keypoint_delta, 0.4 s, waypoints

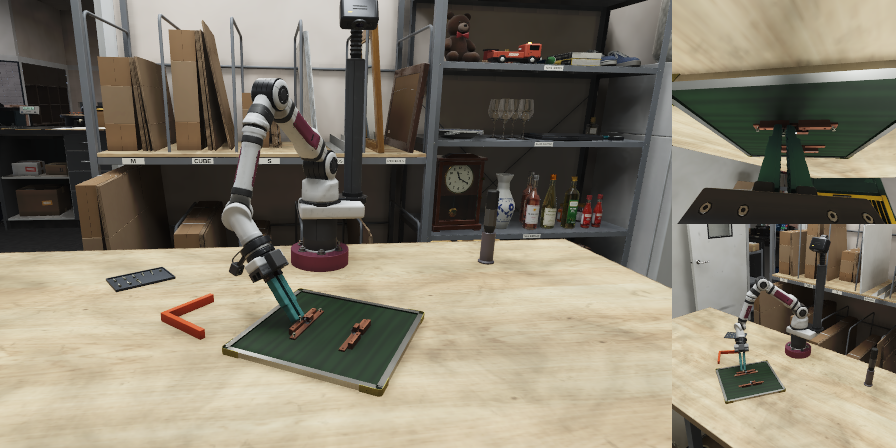R -77 419 853, 53 78 -34, 55 -1 83, 6. Camera 1212, 0 25 97, 100 -2 0

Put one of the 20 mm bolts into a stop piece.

R500500500492500487508500512
